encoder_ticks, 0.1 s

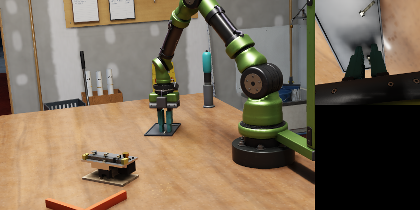R joints 56 36 -12 105 0 49 -150, 179 -376 16, 2 3 -100, -88 48 0, 16. Camera 561 1185 455, -22 -95 -22, -97 24 -7
2685,2453,1913,3245,2049,2601,340,16

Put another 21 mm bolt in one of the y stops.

2687,2456,1915,3245,2052,2598,339,0
